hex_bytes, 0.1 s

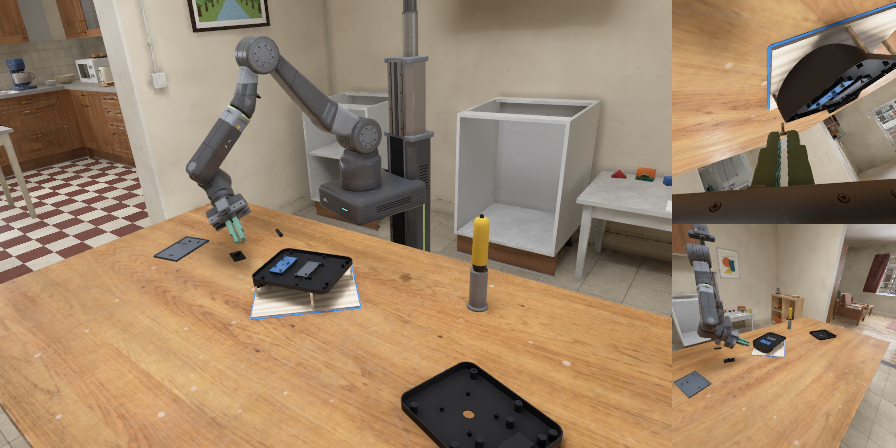R -301 520 1146, 39 50 -77, 90 -38 21, 6. Base. Camera 630, -3 40 92, 100 8 0

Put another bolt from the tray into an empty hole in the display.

7A98C58DD85C7657A2F71800800800
